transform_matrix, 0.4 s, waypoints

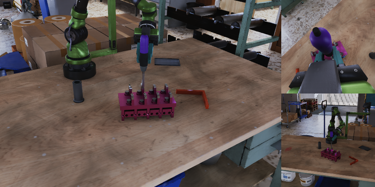R 462 91 227, 56 -47 -69, -64 -77 0, 31. Camera 1270 -463 631, -72 49 -49, 55 84 2
matrix: 0.525 -0.644 0.557 0.462 -0.442 -0.765 -0.468 0.091 0.727 -0.001 -0.686 0.227; gripper: 0.031

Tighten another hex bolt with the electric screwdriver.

matrix: 0.526 -0.644 0.556 0.463 -0.446 -0.765 -0.464 0.091 0.724 -0.003 -0.690 0.224; gripper: 0.000
